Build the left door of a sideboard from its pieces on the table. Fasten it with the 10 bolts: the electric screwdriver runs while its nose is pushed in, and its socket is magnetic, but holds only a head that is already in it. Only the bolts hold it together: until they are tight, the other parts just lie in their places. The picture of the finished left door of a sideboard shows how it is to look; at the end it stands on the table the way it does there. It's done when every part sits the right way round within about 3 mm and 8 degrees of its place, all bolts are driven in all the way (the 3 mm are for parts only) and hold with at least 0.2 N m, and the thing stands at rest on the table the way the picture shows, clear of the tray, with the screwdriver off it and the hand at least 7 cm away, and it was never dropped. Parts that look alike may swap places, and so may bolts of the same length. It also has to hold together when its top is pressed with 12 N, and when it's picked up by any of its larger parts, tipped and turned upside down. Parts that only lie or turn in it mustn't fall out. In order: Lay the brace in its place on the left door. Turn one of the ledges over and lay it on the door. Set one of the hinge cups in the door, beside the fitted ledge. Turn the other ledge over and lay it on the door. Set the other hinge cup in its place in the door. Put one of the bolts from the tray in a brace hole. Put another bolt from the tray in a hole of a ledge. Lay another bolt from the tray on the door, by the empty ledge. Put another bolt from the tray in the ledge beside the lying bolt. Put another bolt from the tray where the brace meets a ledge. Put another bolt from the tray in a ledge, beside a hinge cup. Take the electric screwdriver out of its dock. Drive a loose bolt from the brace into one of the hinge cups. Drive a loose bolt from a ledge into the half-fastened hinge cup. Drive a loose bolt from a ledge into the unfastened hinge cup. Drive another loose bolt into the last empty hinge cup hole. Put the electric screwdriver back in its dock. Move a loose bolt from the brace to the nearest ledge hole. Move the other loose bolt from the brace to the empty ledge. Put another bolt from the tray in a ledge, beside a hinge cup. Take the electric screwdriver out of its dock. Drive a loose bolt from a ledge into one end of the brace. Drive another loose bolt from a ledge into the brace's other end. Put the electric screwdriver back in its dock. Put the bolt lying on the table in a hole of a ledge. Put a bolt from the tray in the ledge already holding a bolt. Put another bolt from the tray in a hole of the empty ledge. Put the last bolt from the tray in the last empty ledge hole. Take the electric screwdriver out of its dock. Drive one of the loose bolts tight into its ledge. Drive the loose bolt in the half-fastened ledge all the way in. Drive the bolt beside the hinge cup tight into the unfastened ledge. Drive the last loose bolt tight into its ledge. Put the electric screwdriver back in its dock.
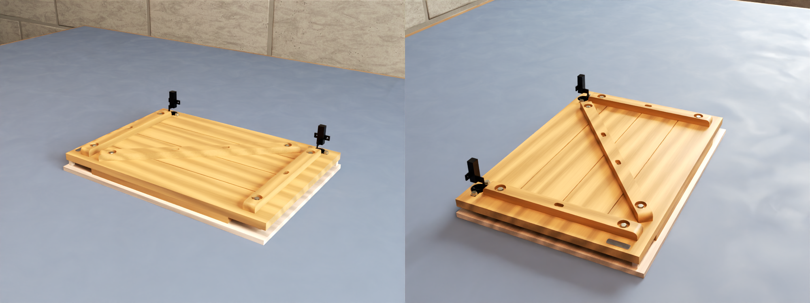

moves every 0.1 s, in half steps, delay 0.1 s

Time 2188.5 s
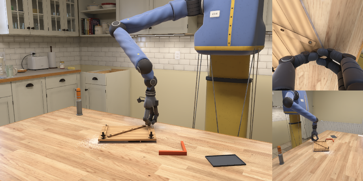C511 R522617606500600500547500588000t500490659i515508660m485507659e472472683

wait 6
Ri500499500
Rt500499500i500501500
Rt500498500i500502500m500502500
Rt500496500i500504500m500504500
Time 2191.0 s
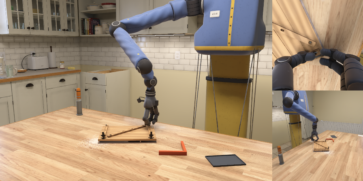C511 R522617606500600500547500588012t500482659i515516660m485516660e472472683

R513464496
R522466494
R519476493e498488487
R510488497
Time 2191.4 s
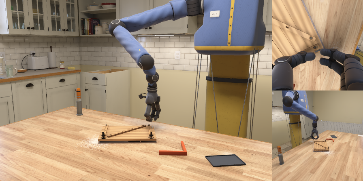C511 R525610605500600500547500588012t500482659i515516660m485517660e471470683

hold
hold
hold
hold
hold
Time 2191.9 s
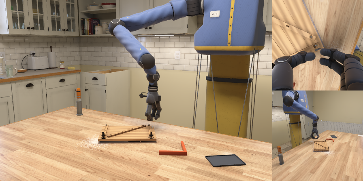C511 R525610605500600500547500588012t500482659i515516660m485517660e471469681

hold
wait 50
B500500493
B500501479
B499502464
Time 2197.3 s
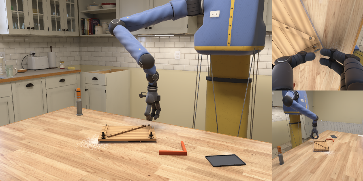C511 R525610606500600500548500588012t500482659i515516660m485517660e471469683

B499503451
B499503441
B498503434
B498504431
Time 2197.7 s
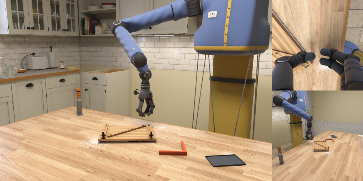C511 R514610630500600500562500578012t500482659i515516660m485517660e473469710

B499504432
R503498497 B499503437
B499503445
B499502456
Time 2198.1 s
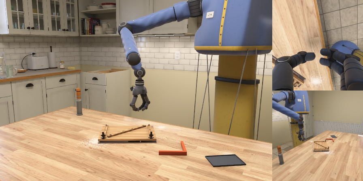C511 R506610660500600500576500564012t500482659i515516660m485517660e482469747

B499501471
B499501487
hold
hold
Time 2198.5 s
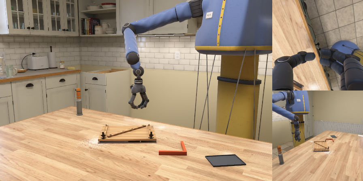C511 R505610671500600500581500559012t500482659i515516660m485517660e489469764

hold
hold
hold
hold
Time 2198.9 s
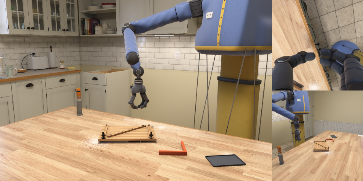C511 R505610671500600500581500559012t500482659i515516660m485517660e489469764

hold
hold
hold
hold
hold
